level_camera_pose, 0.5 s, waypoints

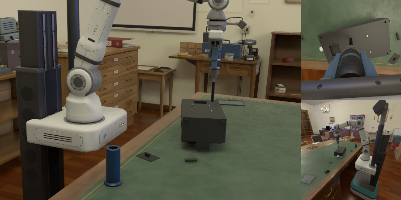R 235 181 1316, 0 100 0, -21 0 -98, 37. Base. Camera 461, 1 24 97, 100 -3 0
R559545579500600500479500402037 B500500500

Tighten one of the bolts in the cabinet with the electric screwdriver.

R559546579501600500478500402000
